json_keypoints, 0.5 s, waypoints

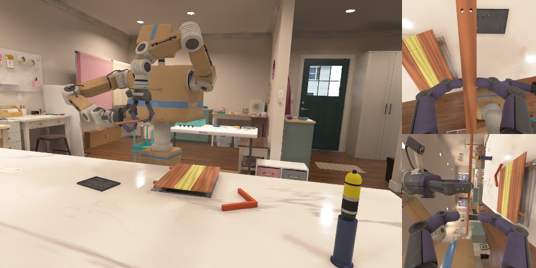R 311 59 261, 1 100 0, 0 0 -100, 31, tips 0 -24 130, 0 23 130. L 356 120 251, 0 0 -100, -2 -100 0, 17, tips 0 18 129, 0 -16 130. Base. Camera 1213 776 378, -91 -39 -16, -40 91 4
{"right": {"points": [309.9, -60.8, 260.9, 310.7, 59.2, 286.3, 310.7, 59.3, 235.7], "thumb": [0.0, -24.0, 130.5], "index": [0.0, 23.2, 130.3]}, "left": {"points": [356.5, 119.3, 371.5, 355.7, 101.0, 251.4, 356.2, 138.2, 251.5], "thumb": [0.0, 18.1, 129.2], "index": [0.0, -15.7, 129.9]}, "base": [0.0, 0.0, 0.000]}

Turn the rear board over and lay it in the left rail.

{"right": {"points": [309.4, -154.3, 260.4, 310.0, -34.3, 285.9, 309.9, -34.3, 235.3], "thumb": [0.0, -24.4, 130.8], "index": [0.0, 23.7, 130.4]}, "left": {"points": [359.1, 126.6, 355.9, 358.5, 115.8, 235.8, 358.4, 138.1, 235.9], "thumb": [0.0, 6.6, 122.7], "index": [0.0, 3.3, 119.6]}, "base": [0.0, -0.1, 0.000]}
